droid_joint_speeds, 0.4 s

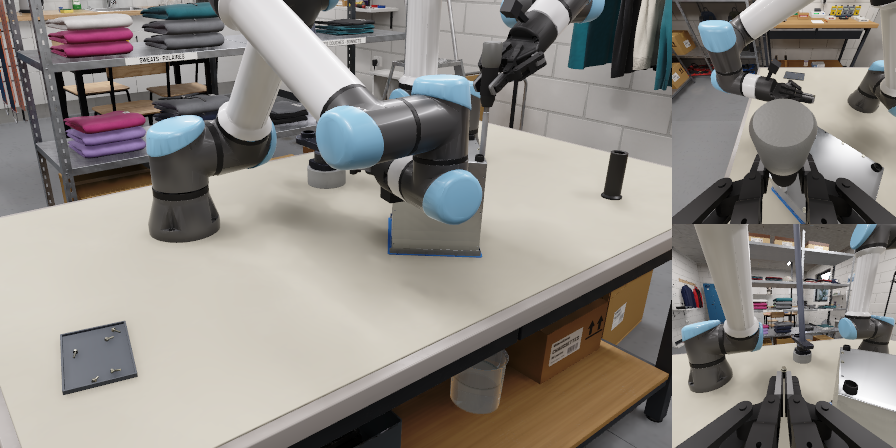R joints 1 36 81 31 74 1, 433 -217 218, -97 26 -6, 26 97 0, 2. L joints 10 1 111 125 36 -74, 499 13 330, 0 -82 -57, -100 0 0, 29. Camera 1220 -866 521, -74 54 -39, 59 81 0

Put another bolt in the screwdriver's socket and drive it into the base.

[0.00, 0.00, 0.00, 0.00, 0.00, 0.00, 1.00, 0.00, 0.00, 0.00, 0.00, 0.00, 0.00, 0.78]
